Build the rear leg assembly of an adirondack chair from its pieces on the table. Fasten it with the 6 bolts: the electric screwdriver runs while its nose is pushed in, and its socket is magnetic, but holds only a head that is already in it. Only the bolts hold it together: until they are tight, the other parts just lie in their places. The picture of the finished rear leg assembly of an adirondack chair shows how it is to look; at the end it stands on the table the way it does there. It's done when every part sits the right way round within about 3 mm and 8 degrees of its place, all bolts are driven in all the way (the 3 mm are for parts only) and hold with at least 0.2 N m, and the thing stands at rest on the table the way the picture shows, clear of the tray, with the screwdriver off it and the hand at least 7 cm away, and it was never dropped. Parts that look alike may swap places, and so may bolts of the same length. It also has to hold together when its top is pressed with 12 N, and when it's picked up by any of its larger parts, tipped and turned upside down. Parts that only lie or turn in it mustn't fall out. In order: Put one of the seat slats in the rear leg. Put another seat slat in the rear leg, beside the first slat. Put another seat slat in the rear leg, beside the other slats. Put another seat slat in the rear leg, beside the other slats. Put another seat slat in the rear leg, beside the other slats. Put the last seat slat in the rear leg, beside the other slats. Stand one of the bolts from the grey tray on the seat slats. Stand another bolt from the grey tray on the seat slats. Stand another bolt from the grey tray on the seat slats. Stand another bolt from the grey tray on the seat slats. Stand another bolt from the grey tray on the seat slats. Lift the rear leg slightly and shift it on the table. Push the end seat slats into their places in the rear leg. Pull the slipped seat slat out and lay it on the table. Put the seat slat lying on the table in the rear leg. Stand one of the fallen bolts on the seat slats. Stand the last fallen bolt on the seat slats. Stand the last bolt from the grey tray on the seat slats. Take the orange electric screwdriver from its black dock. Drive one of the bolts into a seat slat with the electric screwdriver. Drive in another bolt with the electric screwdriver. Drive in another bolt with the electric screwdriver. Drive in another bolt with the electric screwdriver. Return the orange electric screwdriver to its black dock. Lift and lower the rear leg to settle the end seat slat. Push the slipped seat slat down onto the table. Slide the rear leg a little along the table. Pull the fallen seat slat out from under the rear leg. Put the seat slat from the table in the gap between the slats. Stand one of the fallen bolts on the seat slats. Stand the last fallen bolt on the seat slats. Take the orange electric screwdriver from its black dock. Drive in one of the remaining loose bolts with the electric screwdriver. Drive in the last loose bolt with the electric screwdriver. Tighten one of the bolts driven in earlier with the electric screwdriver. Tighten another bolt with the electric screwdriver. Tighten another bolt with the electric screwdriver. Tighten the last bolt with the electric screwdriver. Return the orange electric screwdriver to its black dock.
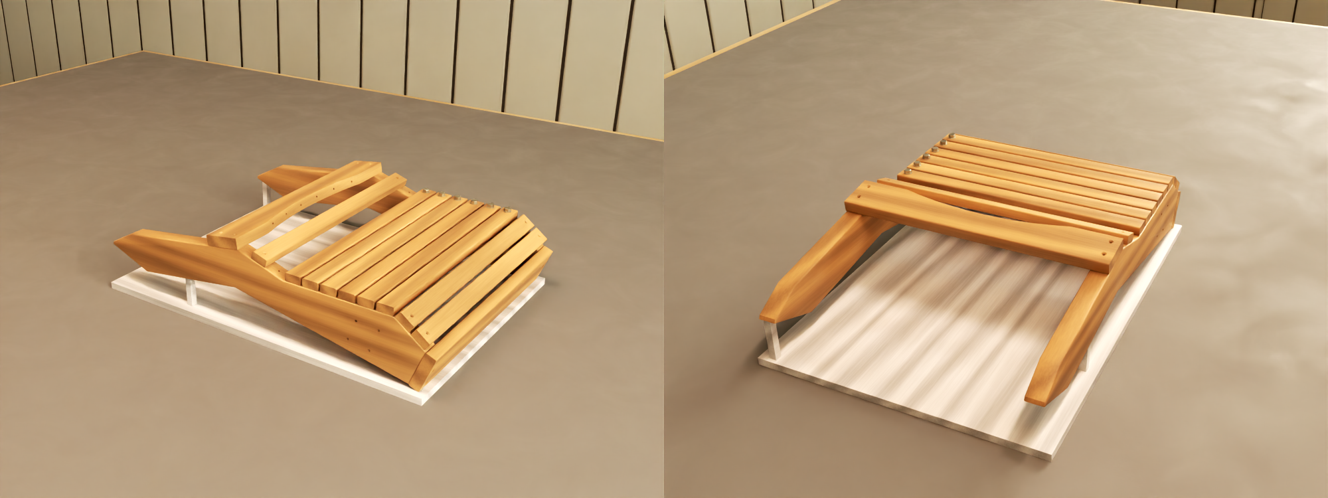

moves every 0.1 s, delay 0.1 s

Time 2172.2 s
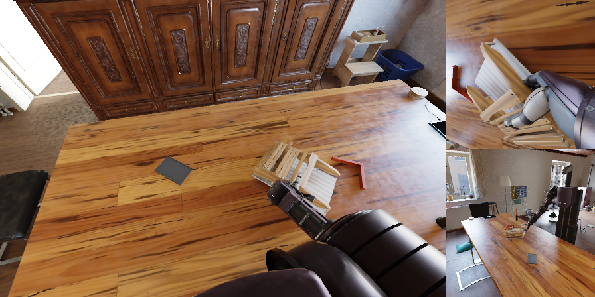C554 R572668334560525576499595470065t513501604i518578606m504578605r490578602l477579590e577617255 E476553

hold
Ri500497500
Ri500498500
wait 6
Ri500498500
hold
hold
hold
hold
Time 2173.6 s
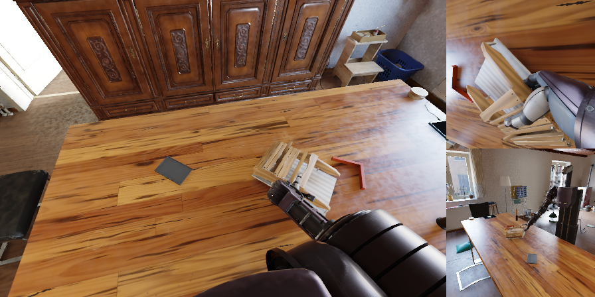C554 R572668334560525576499595470065t513501604i517578605m504578605r490578602l477579590e577617255 E476553

Ri501497501
hold
hold
hold
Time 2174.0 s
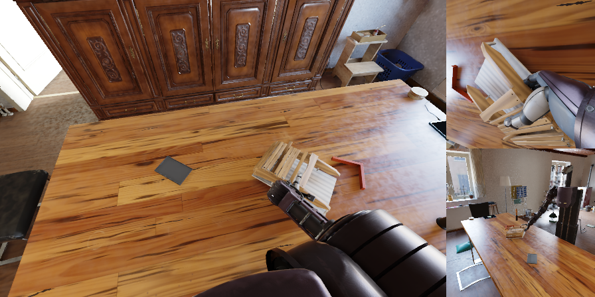C554 R572668334560525576499595470065t513501604i518579605m504578605r490578602l477579590e577617255 E476553

hold
Ri500496500
hold
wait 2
Ri500497501
